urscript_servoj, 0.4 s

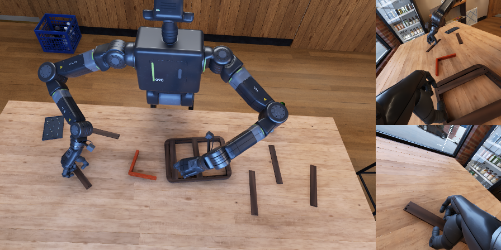R joints 8 71 -35 118 19 -65 102, 400 -397 772, 14 15 -98, 71 -71 0, 23, tips 17 20 106, 16 74 107, 6 44 74, -10 41 66, -21 39 60. L joints 69 46 -80 100 105 -61 -32, 393 99 856, -27 -4 -96, -15 99 0, 21, tips 17 -22 106, 17 -72 108, 6 -44 74, -9 -41 66, -21 -39 59. Torso joints 284. Base. Camera 940 60 1881, -61 3 -79, -2 100 6
servoj([0.1412, 1.2442, -0.6063, 2.0603, 0.3369, -1.1395, 1.7808]) # right
rq_move(193) # right
set_thumb([0.017, 0.020, 0.106]) # right
set_index([0.016, 0.074, 0.107]) # right
set_middle([0.006, 0.044, 0.074]) # right
set_ring([-0.010, 0.041, 0.066]) # right
set_little([-0.021, 0.039, 0.060]) # right
servoj([1.2098, 0.7964, -1.4009, 1.7434, 1.8373, -1.0615, -0.5644]) # left
rq_move(199) # left
set_thumb([0.017, -0.022, 0.106]) # left
set_index([0.017, -0.072, 0.108]) # left
set_middle([0.006, -0.044, 0.074]) # left
set_ring([-0.009, -0.041, 0.066]) # left
set_little([-0.021, -0.039, 0.059]) # left
set_torso([0.284])
set_base([0.000, 0.000, 0.0000])

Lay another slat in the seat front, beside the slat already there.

servoj([0.1338, 1.2123, -0.6263, 2.0252, 0.2967, -1.1179, 1.7833]) # right
set_index([0.017, 0.073, 0.107]) # right
servoj([1.2104, 0.7962, -1.4009, 1.7429, 1.8378, -1.0626, -0.5642]) # left
set_middle([0.006, -0.044, 0.073]) # left
set_ring([-0.009, -0.040, 0.065]) # left
